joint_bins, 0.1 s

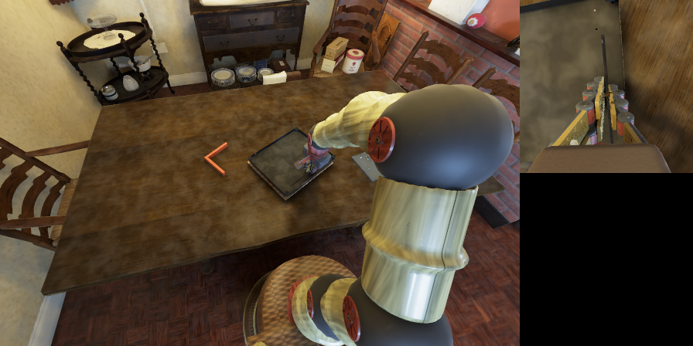R joints 15 -7 38 109 -14 25 64, 505 -154 815, 24 -17 -96, -90 -41 -15, 6. Torso joints 46. Base. Camera 45 174 1527, 56 -13 -82, -22 -97 0

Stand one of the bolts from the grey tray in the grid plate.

128 128 128 128 128 128 128 24 128 128 128 128
